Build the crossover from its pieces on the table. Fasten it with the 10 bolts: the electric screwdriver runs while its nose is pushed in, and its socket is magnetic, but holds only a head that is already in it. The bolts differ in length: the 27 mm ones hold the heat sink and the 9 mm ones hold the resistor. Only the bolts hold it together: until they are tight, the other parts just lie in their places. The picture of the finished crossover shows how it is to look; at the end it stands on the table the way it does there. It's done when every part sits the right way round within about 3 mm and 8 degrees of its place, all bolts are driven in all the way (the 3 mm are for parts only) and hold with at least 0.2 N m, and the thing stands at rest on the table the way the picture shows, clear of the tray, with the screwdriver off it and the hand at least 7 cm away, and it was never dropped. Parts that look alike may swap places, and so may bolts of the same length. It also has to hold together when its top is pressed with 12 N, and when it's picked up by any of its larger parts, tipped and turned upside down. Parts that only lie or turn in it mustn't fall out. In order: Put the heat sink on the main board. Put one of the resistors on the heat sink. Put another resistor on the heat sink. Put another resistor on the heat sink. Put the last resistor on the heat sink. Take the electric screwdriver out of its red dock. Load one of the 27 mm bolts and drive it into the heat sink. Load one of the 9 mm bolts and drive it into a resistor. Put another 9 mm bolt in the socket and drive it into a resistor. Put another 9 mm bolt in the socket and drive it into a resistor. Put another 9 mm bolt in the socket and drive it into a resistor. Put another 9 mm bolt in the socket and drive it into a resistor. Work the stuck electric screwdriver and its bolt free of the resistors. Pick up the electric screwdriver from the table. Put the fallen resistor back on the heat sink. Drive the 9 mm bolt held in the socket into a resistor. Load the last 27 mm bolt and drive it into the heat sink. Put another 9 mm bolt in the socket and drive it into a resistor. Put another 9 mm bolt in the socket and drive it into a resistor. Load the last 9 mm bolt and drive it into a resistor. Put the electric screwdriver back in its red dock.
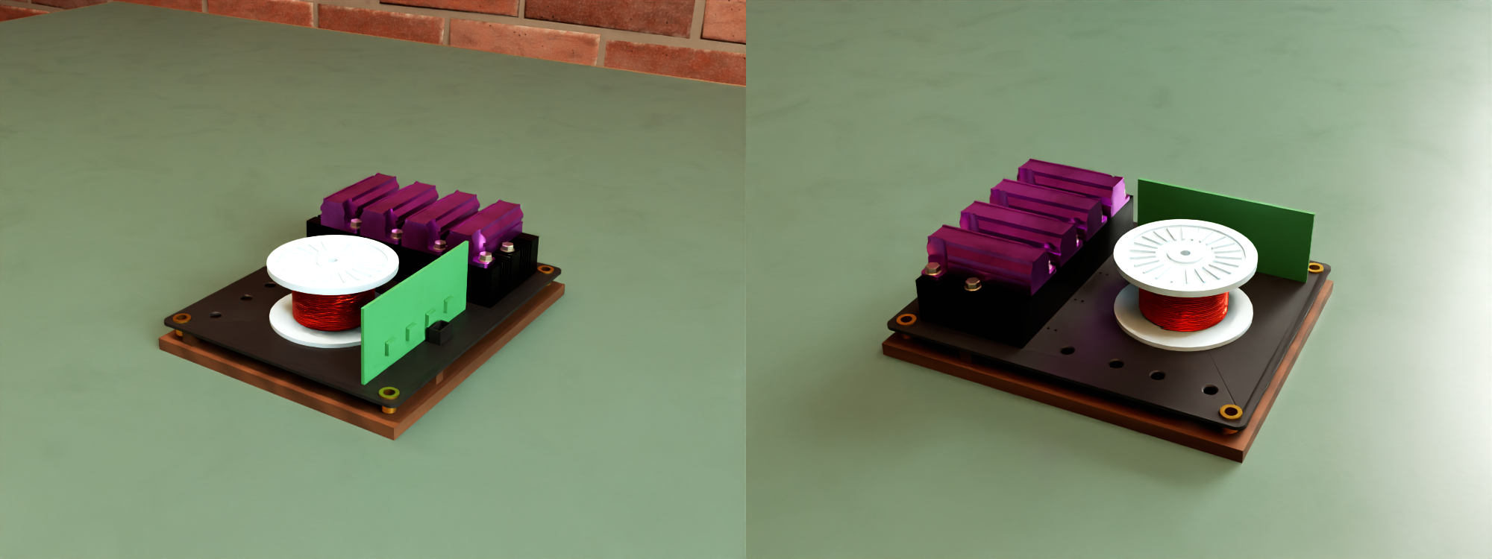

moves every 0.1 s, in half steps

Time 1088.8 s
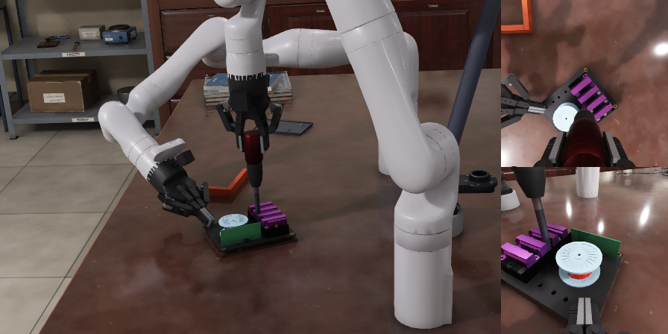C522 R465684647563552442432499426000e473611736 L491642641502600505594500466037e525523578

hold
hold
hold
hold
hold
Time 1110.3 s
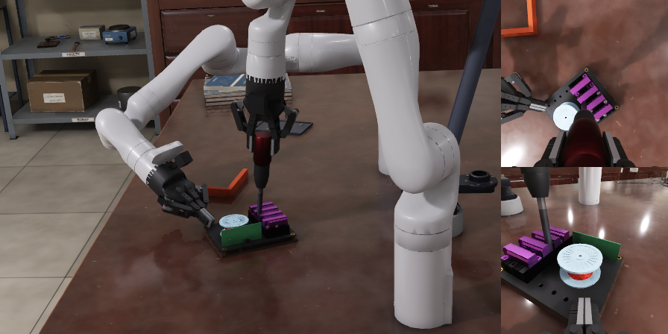C522 R465684647565547441433498425000e473615735 L496642639491599510594512467037e535519573

hold
hold
hold
hold
hold
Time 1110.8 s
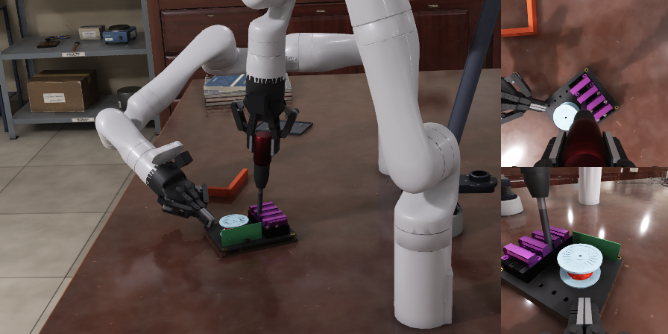C522 R465684647565547441433498425000e473615735 L496642639491599510594512467037e535519573

hold
hold
hold
hold
hold
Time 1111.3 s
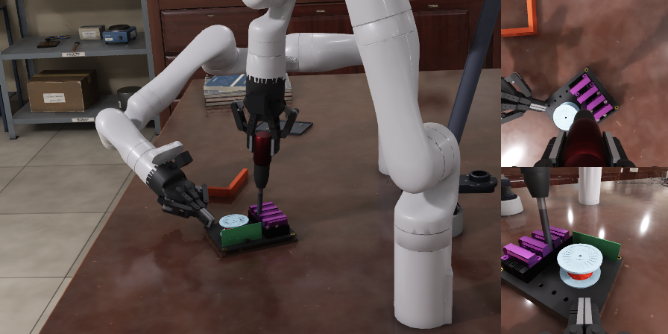C522 R465684647565547440433498425000e473615735 L496642639491599510594512467037e535519573

hold
hold
hold
hold
hold
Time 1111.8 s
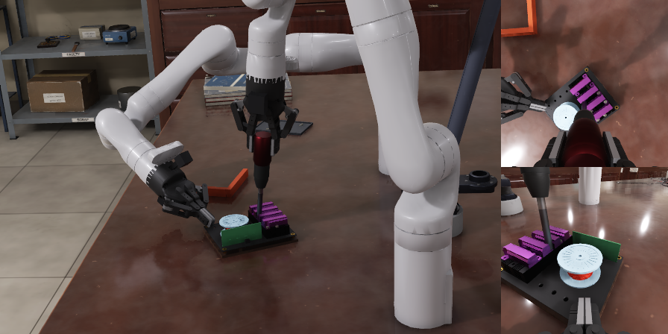C522 R465684647565547440433498425000e473615735 L496642639491599510594512467037e535519573

hold
hold
hold
hold
hold
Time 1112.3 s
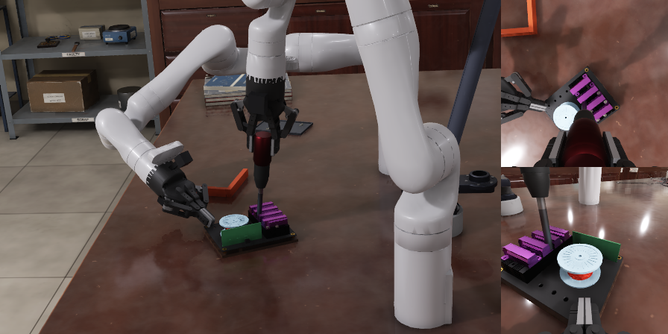C522 R465684647565547440433498425000e473615735 L496642639491599510594512467037e535519573

hold
hold
hold
hold
hold
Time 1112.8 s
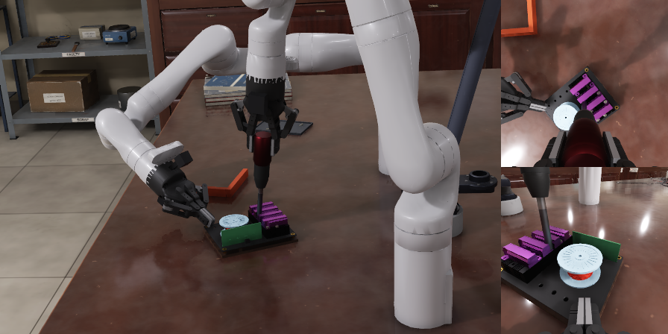C522 R465684646565547440433498425000e473615735 L496642639491599510594512467037e535519573

hold
hold
hold
hold
hold
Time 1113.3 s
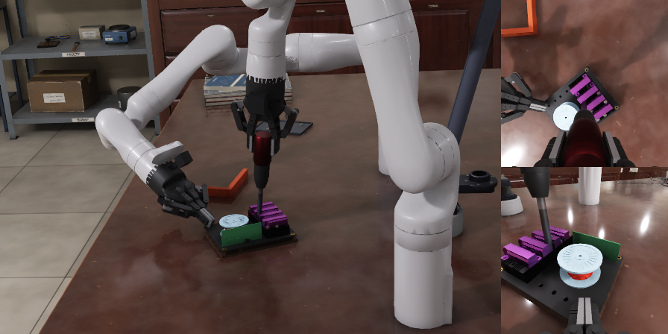C522 R465684646565547440433498425000e473615735 L496642639491599510594512467037e535519573

hold
hold
hold
hold
hold
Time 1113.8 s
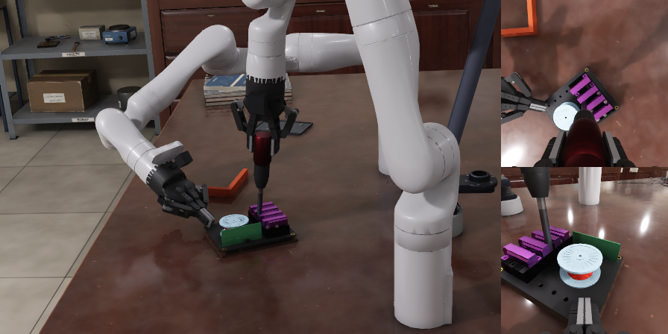C522 R465684646565547440433498425000e473615735 L496642638491599510594512467037e535519573

hold
hold
hold
hold
hold
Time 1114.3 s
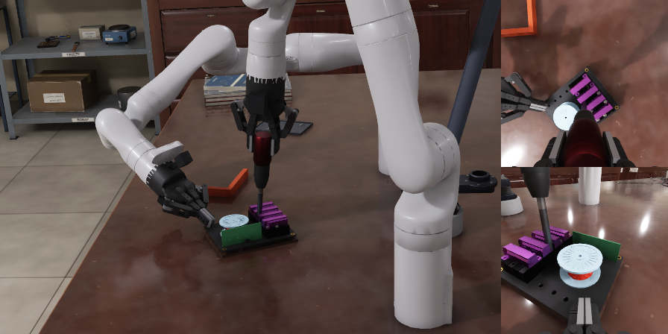C522 R465684646565547440433498425000e473615735 L496642638491599510594512467037e535519573

hold
hold
hold
hold
hold
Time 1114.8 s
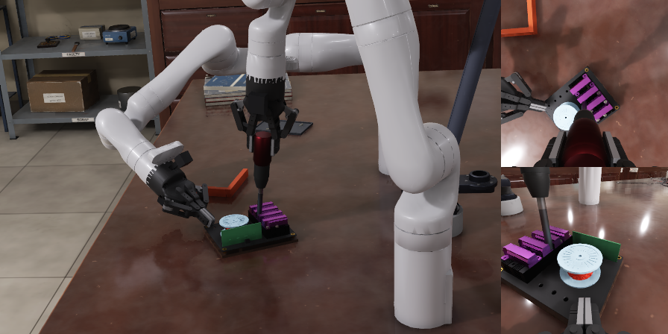C522 R465684646565547440433498425000e473615735 L496642638491599510594512467037e535519573

hold
hold
hold
hold
hold
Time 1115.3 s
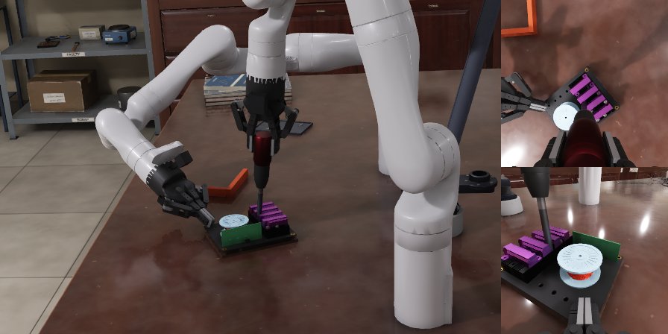C522 R465684646565547440433498425000e473615735 L496642638491599510594512467037e535519573

hold
hold
hold
hold
hold
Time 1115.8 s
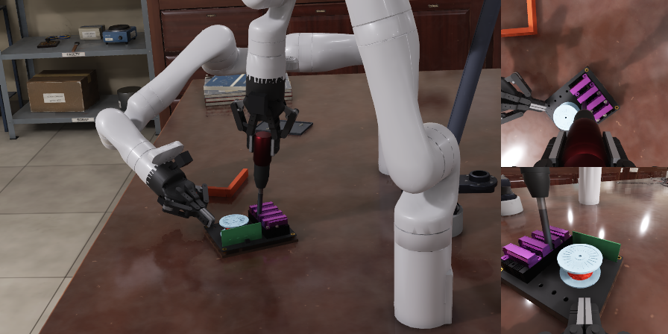C522 R465684646565547440433498425000e473615735 L496642638491599510594512467037e535519573

hold
hold
hold
hold
hold
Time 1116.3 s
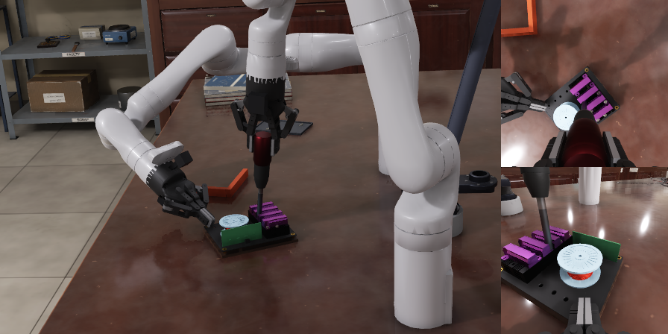C522 R465684646565547440433498425000e473615735 L496642639491599510594512467037e535519573

hold
hold
hold
hold
hold
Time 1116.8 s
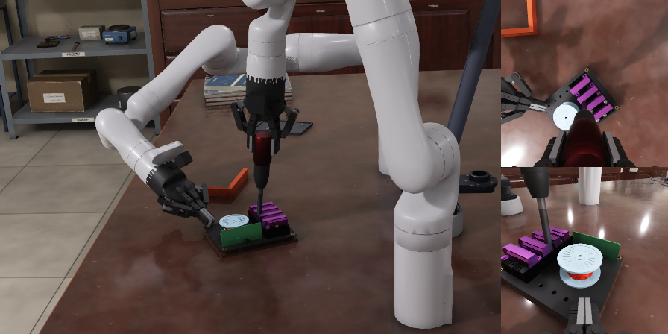C522 R465684646565547440433498425000e473615735 L496642638491599510594512467037e535519573

hold
hold
hold
hold
hold
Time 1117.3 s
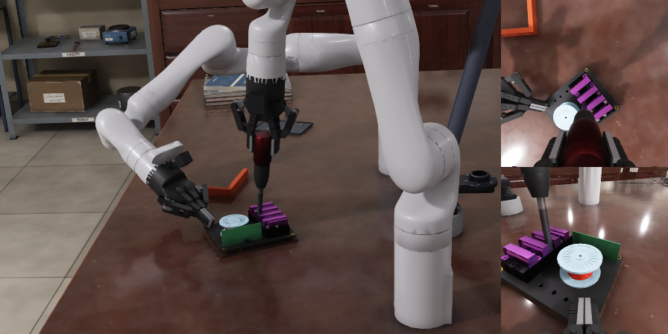C522 R465684646565547440433498425000e473615735 L496642638491599510594512467037e535519573

hold
hold
hold
hold
hold
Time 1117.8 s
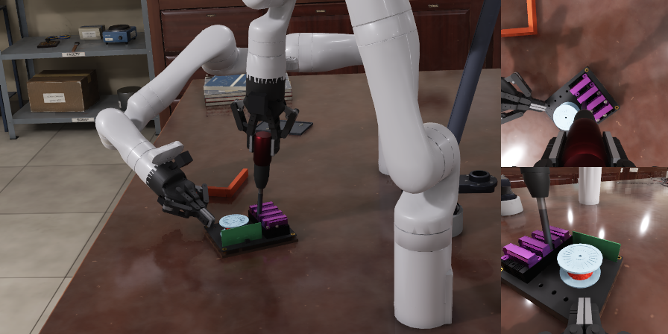C522 R465684646565547440433498425000e473615735 L496642639491599510594512467037e535519573

hold
hold
hold
hold
hold
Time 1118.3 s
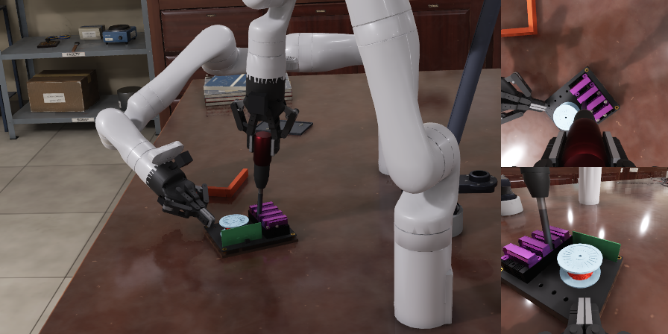C522 R465684646565547440433498425000e473615735 L496642638491599510594512467037e535519573

hold
hold
hold
hold
R484560525 L525504492
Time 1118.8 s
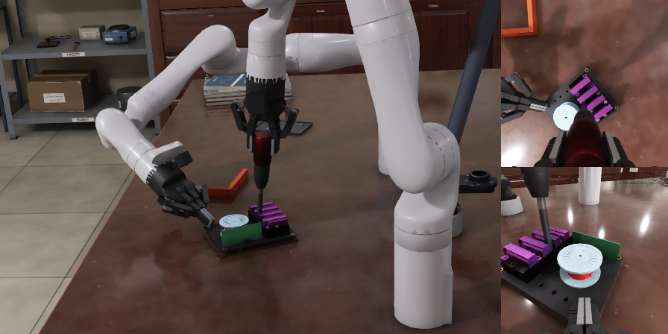C522 R465684646565547440433498425000e473615735 L496642638491599510594512467037e535519573

R484562525 L525504494498502498500
R485562522 L527504494
L528504496498502498500
R485564521 L528504498
L526504498
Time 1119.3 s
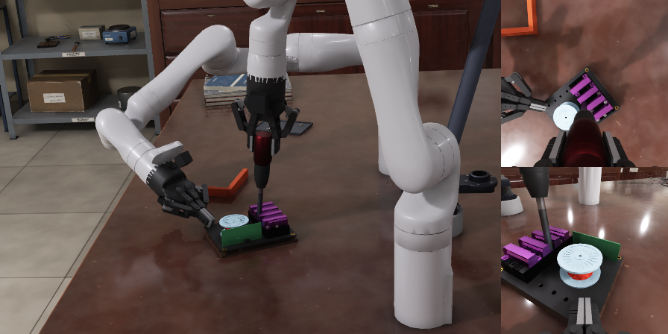C522 R465684646565547440433498425000e473615735 L496642639490599510594512467037e535519574

hold
hold
hold
hold
hold
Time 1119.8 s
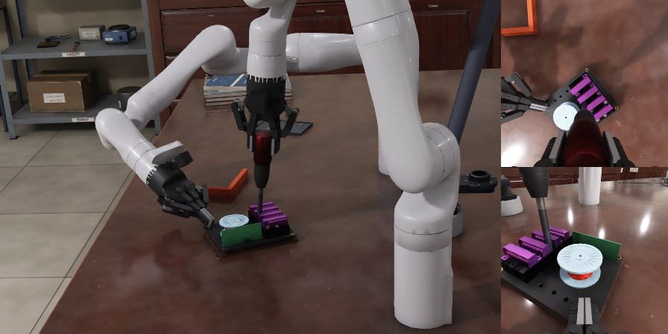C522 R465684646565547441433498425000e473615735 L496642639491599509594512467037e535519574

hold
hold
hold
hold
hold
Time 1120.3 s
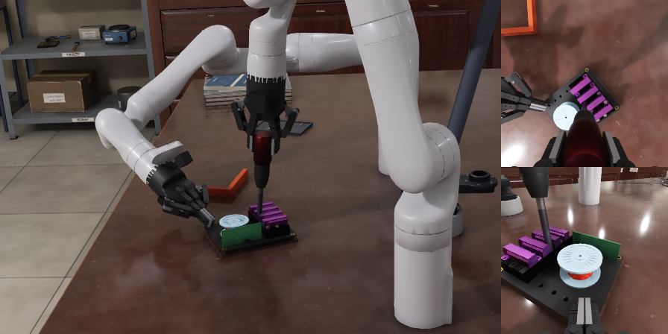C522 R465684646565547441433498425000e473616735 L496642639490599510594512467037e535519574

hold
hold
hold
hold
hold
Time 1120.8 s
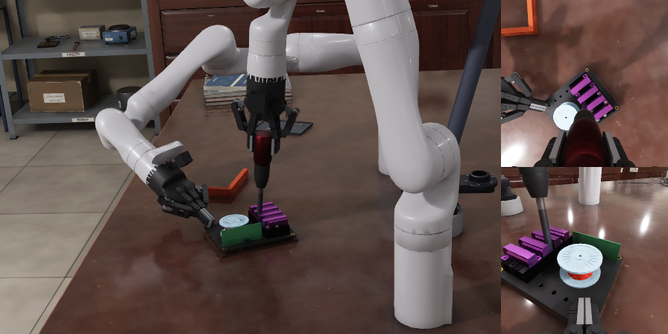C522 R465684646565547441433498425000e472616735 L496642639490599509594512467037e535519574

hold
hold
hold
hold
hold
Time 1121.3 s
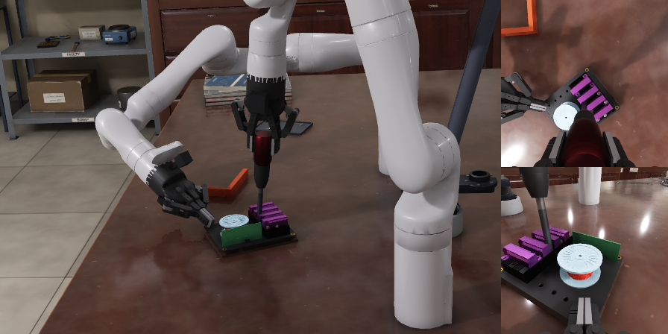C522 R465684646565547441433498425000e472616735 L496642639490599509594512467037e535519574

hold
L528504498
hold
hold
hold
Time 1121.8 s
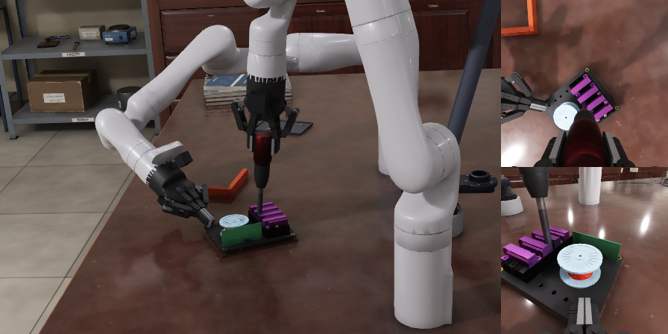C522 R465684646565547441433498425000e472616735 L496642639490599509594512468037e535519574

hold
hold
hold
hold
hold
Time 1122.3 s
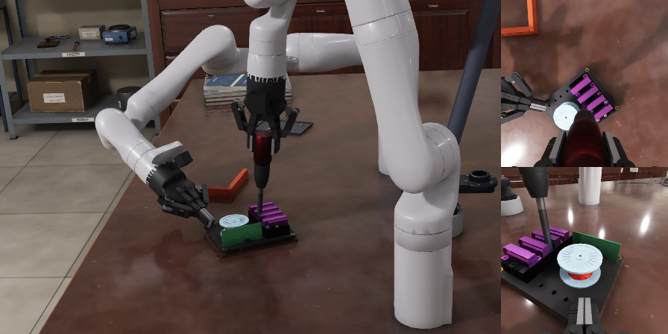C522 R465684646565547441433498425000e472616735 L496642639490599509594512467037e535519574

hold
hold
hold
hold
hold
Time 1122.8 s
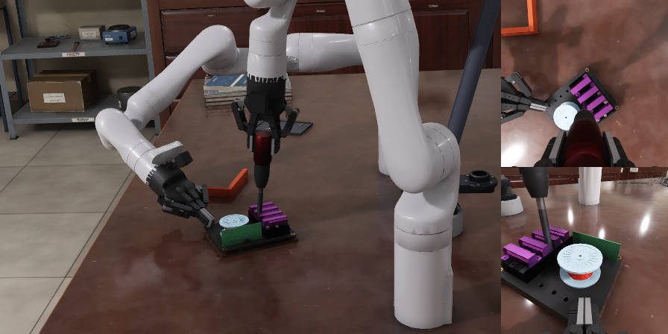C522 R465684646565547441433498425000e472616735 L496642639490599509594512468037e535519574

L530504499500504500500
hold
L533502501
L533502501498502500500
L535500501
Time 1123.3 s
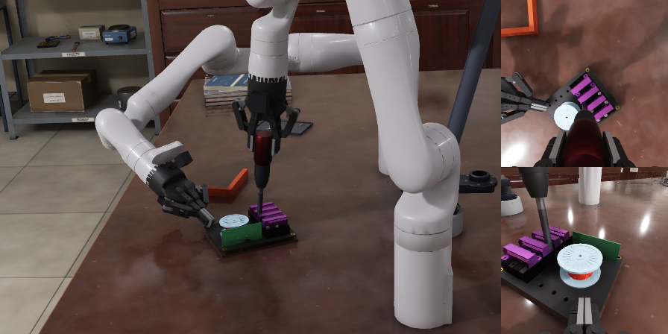C522 R465684646565547441433498425000e472616735 L497643639489599509594513467037e535519574

L535500501
hold
hold
hold
hold
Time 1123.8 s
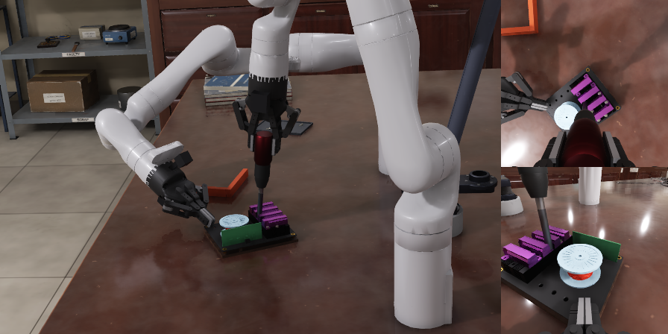C522 R465684646565547441433498425000e472616735 L497643639489599509594514468037e535519574

hold
hold
hold
hold
hold
